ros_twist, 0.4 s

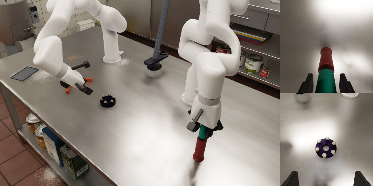R 496 -19 138, -62 23 -75, 36 93 0, 89. L 392 576 170, -4 0 -100, 0 -100 0, 46. Camera 1080 886 861, -59 -55 -59, -68 73 0

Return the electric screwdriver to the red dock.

right_twist: {linear: {x: 0.000, y: 0.000, z: 0.000}, angular: {x: 0.00, y: 0.00, z: 0.00}}
right_gripper: {position: 0.089}
left_twist: {linear: {x: 0.005, y: -0.003, z: 0.113}, angular: {x: 0.00, y: 0.00, z: 0.00}}
left_gripper: {position: 0.046}
